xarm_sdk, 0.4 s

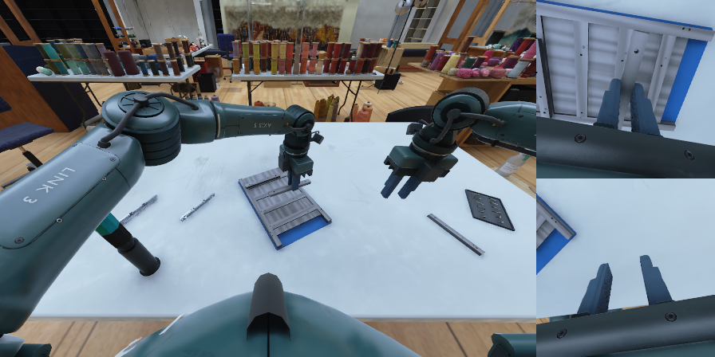R 421 -317 160, 0 6 -100, 0 -100 -6, 34. L 517 -78 96, 1 -4 -100, -93 -38 1, 13. Base. Head 0 42. Camera 113 -1 484, 74 0 -67, 0 -100 0
right.set_servo_cartesian([421.5, -316.8, 159.5, -176.7, 0.2, 0.0])
right.set_gripper_position(266)
left.set_servo_cartesian([517.3, -78.4, 95.8, 179.4, -2.1, -67.7])
left.set_gripper_position(103)
base.move(0.0, 0.0, 0.0)
head.move(0.1, 42.0)

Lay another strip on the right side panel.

right.set_servo_cartesian([419.8, -329.6, 152.7, -179.6, 0.2, -0.1])
left.set_servo_cartesian([521.1, -80.7, 85.7, 180.1, -0.6, -63.1])
left.set_gripper_position(4)
base.move(0.1, 0.2, 0.0)
